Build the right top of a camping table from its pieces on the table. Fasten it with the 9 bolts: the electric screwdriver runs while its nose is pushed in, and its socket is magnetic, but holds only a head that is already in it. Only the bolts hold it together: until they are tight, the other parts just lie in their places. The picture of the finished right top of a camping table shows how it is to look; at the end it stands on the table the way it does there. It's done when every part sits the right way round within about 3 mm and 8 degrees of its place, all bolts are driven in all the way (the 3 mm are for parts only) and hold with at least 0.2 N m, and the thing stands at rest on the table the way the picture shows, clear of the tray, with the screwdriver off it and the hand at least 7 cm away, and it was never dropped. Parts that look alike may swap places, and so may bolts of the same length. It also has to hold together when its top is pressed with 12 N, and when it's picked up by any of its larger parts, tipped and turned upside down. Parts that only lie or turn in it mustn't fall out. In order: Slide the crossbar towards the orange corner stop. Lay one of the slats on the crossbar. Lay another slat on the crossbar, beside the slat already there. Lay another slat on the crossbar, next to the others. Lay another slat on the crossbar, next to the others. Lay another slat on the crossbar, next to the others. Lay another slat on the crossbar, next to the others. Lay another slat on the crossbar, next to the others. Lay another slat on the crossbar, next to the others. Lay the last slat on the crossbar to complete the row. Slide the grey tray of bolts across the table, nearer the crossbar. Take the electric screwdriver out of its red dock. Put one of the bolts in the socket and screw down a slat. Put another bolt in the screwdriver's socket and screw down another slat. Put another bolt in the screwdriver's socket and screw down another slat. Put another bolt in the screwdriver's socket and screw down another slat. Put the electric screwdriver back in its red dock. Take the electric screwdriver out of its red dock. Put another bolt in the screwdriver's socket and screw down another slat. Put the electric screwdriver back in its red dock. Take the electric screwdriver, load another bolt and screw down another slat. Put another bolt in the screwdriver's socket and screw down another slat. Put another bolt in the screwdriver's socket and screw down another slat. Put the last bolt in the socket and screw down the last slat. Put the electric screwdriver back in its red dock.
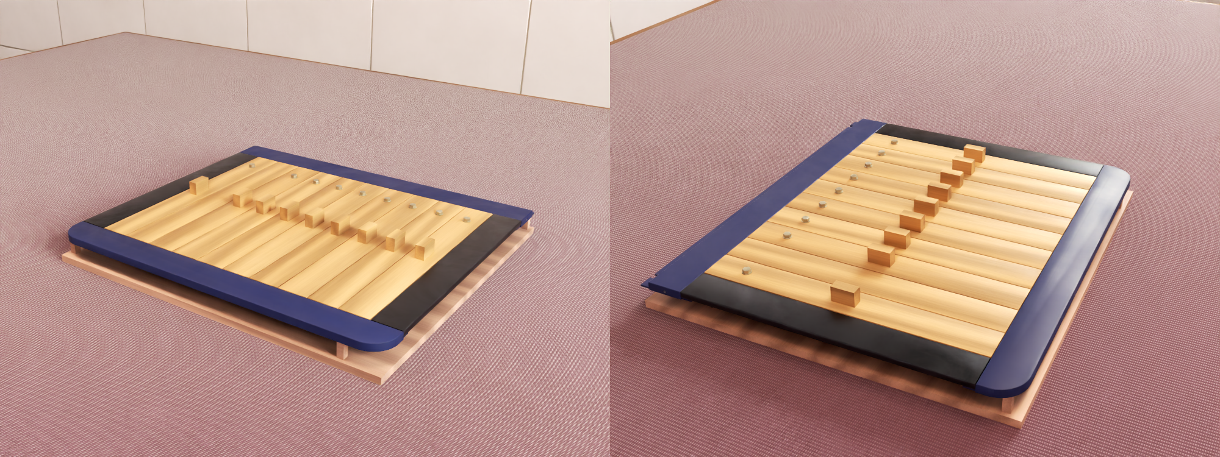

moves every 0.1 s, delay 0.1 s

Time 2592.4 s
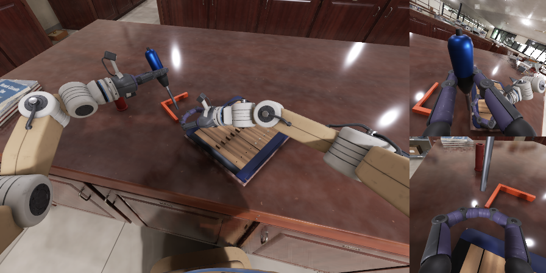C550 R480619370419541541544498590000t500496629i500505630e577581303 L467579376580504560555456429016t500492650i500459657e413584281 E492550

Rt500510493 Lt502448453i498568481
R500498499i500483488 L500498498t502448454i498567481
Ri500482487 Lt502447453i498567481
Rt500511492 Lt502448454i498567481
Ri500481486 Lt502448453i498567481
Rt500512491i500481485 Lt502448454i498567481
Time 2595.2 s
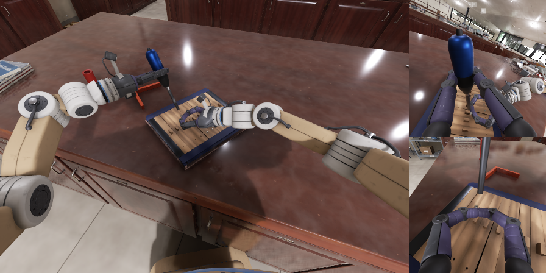C550 R480619370419540542546499589000t500497629i500504630e575582303 L468579376580503560555456429015t500492650i500460657e412585282 E492550

Lt502448453i498567481 B473447515
Lt502448455i498567481 B473447515
R499499499 Lt502448453i498567481 B474449515
Lt502448454i498567481 B478456512
Lt502448453i498567481 B483465509
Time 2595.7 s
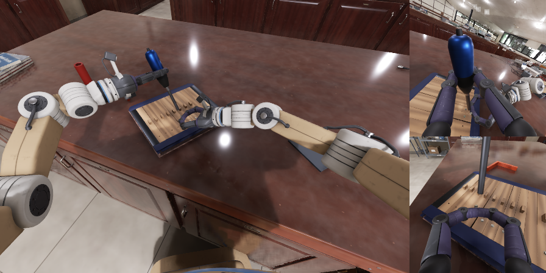C550 R479619370418540542545499589000t500497629i500504630e575582303 L467579376580504560555457429015t500492650i500460657e413584281 E492550

Lt502448455i498567481 B488476507
Lt502448453i498567481 B494489504
Lt502448455i498567481
Lt502448453i498567481
Lt502448455i498567481
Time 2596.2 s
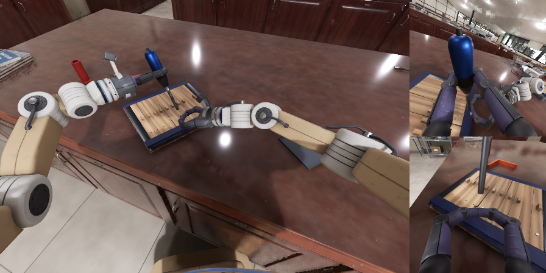C550 R479619370418540542545499589000t500497629i500504630e575582303 L467579376580504560555456429015t500492650i500460657e413584281 E492550

Lt502448453i498567481
Lt502448455i498567481
Lt502448453i498567481
Lt502448455i498567481
Lt502448453i498567481
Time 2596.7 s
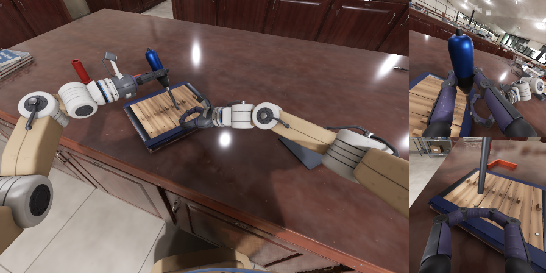C550 R480619370418540542545499589000t500497629i500504630e576582303 L467579376580504560555456429015t500492650i500460657e413584281 E492550

Rt500506496i500488493 Lt502448455i498567481
Lt502448453i498567481
Rt500507495i500488492 Lt502448454i498567481
Ri500487491 Lt502448453i498567481
Lt502448455i498567481
Rt500508495 Lt502448453i498567481
Lt502448455i498567481
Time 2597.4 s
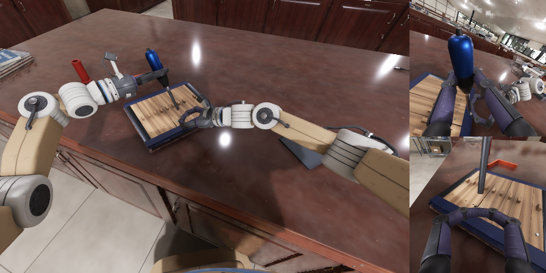C550 R480619370418540542545499589000t500496629i500504630e576582303 L467579376580504560555456429015t500492650i500460657e413584281 E492550

Lt502448453i498567481
Rt500507495i500488492 Lt502448455i498567481
Lt502448453i498567481
Lt502448455i498567481
Ri500487491 Lt502448453i498567481
Lt502448455i498567481
Lt502448453i498567481
Lt502448455i498567481
Lt502448453i498567481
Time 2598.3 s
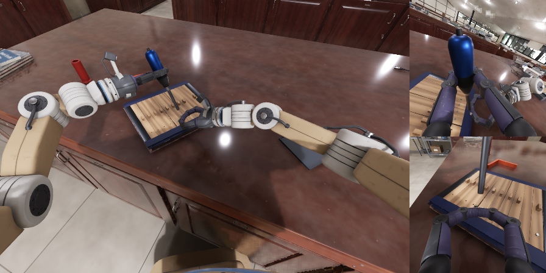C550 R480619370418540542545499589000t500496630i500504630e576582303 L467579376580504560555456429015t500492650i500460657e413584281 E492550

Lt502448455i498567481
Lt502448453i498567481
Lt502448455i498567481
Lt502448453i498567481
Lt502448455i498567481
Lt502448453i498567481
Lt502448455i498567481
Lt502448453i498567481
Lt502448455i498567481
Lt502448453i498567481
